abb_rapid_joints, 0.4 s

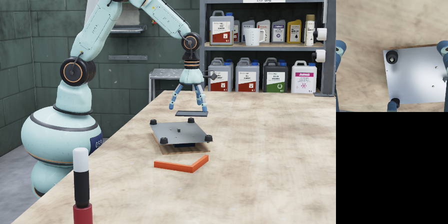R joints 1 14 108 0 48 104, 435 -10 869, 0 -1 -100, -25 -97 1, 142, tips 0 -82 146, 70 41 147, -70 41 147. Torso joints 155. Base. Camera 685 -1849 1244, -18 96 -21, 98 18 -1
MoveAbsJ [1.2,13.5,107.6,0.2,47.5,103.7], vmax, fine, tool0;
g_MoveTo 142.1;
Set_thumb [0.0,-82.1,146.5];
Set_index [70.1,40.6,147.1];
Set_middle [-70.3,40.7,147.0];
Set_torso [155.0];
Set_base [0.0,0.0,0.0];

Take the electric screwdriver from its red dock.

MoveAbsJ [1.4,13.5,107.6,0.3,47.5,103.5], vmax, fine, tool0;
Set_thumb [0.0,-82.1,146.3];
Set_index [70.5,41.0,146.9];
Set_middle [-70.8,40.9,147.1];
Set_base [0.0,-2.7,0.0];
